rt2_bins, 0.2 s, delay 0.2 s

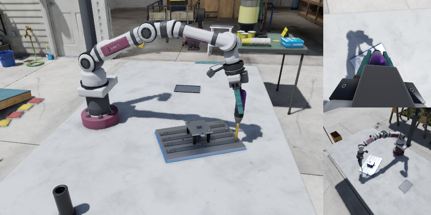R 611 -91 921, 27 -4 -96, -15 -99 0, 34. Camera 501 -946 1355, -19 87 -46, 98 20 -3

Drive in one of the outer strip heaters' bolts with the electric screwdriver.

0 128 128 128 128 128 128 180
